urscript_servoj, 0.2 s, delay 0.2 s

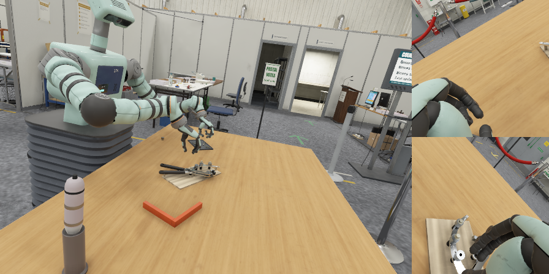R joints 71 47 -65 110 65 -85 96, 530 -70 100, -1 8 -100, 98 18 0, 20, tips 12 23 104, 20 56 106, 5 56 105. L joints 27 36 -8 107 70 -87 53, 534 219 69, -3 -35 -94, -100 9 0, 5, tips 15 -27 90, 15 -52 92, 5 -36 62. Torso joints 205. Base. Camera 739 -944 449, -16 94 -30, 97 21 14
servoj([1.2376, 0.8264, -1.1403, 1.9134, 1.1401, -1.4783, 1.6741]) # right
rq_move(192) # right
set_thumb([0.012, 0.023, 0.104]) # right
set_index([0.020, 0.056, 0.106]) # right
set_middle([0.005, 0.056, 0.105]) # right
servoj([0.4797, 0.6337, -0.1408, 1.8678, 1.2134, -1.5107, 0.9316]) # left
rq_move(240) # left
set_thumb([0.015, -0.027, 0.090]) # left
set_index([0.015, -0.052, 0.092]) # left
set_middle([0.005, -0.036, 0.062]) # left
set_torso([0.205])
set_base([0.000, 0.000, 0.0000])

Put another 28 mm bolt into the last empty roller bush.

servoj([1.2402, 0.8715, -1.1091, 1.9097, 1.2461, -1.2498, 1.2699]) # right
rq_move(193) # right
set_index([0.020, 0.055, 0.106]) # right
servoj([0.4191, 0.7527, -0.1359, 1.9285, 1.1090, -1.5924, 0.9476]) # left
rq_move(242) # left
set_middle([0.005, -0.037, 0.062]) # left
set_base([0.000, 0.000, -0.0001])
